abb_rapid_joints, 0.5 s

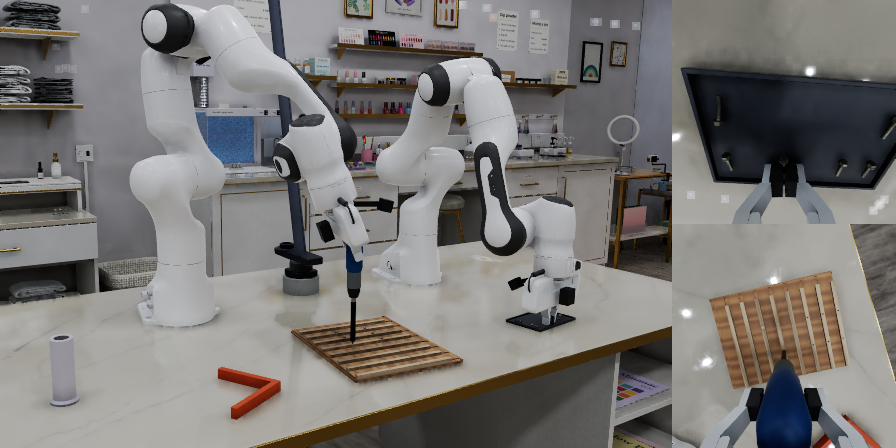R joints 27 -9 1 153 35 25 -73, 457 -143 213, 10 34 -94, 94 -33 -2, 34. L joints 24 31 -18 135 31 18 -10, 551 353 16, 0 0 -100, -19 98 0, 2. Camera 1574 -923 509, -82 54 -17, 55 84 1
T_ROB_R: MoveAbsJ [26.6,-9.1,1.4,152.9,35.0,25.2,-73.3], vmax, fine, tool0;
T_ROB_R: g_MoveTo 34.3;
T_ROB_L: MoveAbsJ [23.6,30.7,-18.1,134.8,30.6,18.2,-10.3], vmax, fine, tool0;
T_ROB_L: g_MoveTo 1.9;

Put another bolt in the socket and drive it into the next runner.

T_ROB_R: MoveAbsJ [26.6,-8.9,1.5,153.0,35.0,24.7,-73.4], vmax, fine, tool0;
T_ROB_R: g_MoveTo 0.4;
T_ROB_L: g_MoveTo 3.3;
